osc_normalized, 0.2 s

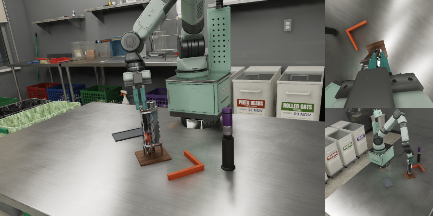R 437 -36 216, 20 16 -97, 65 -76 0, 12. Camera 1164 505 480, -81 -50 -29, -50 86 -9

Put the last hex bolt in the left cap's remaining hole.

[0.000, 0.002, 0.032, -0.011, 0.007, 0.000, 0.65]
